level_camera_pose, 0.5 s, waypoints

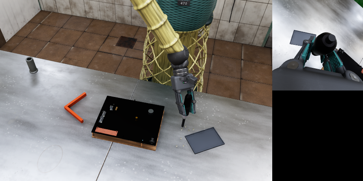R 208 841 684, 18 76 -62, -97 2 -25, 29. Base. Camera 1762, 0 73 69, 100 0 0
R552710421518576438403502475029 B500500500

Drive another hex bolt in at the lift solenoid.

R552711421518576438403502474000
